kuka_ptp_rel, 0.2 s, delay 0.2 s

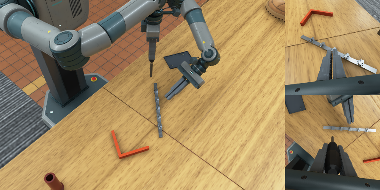R joints 100 6 -82 89 -81 99 45, 570 72 264, 0 -1 -100, 62 -78 1, 28. L joints 81 27 -100 60 -34 70 -85, 683 65 70, -27 -75 -60, -96 22 15, 4. Torso joints 639. Base. Camera 1058 -569 1020, -39 47 -79, 76 65 0

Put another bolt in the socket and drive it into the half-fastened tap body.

R: GRIP(19.5)
L: PTP_REL {A1 2.84, A2 4.00, A3 -3.51, A4 3.24, A5 -1.55, A6 -0.29, A7 6.61}
L: GRIP(9.0)
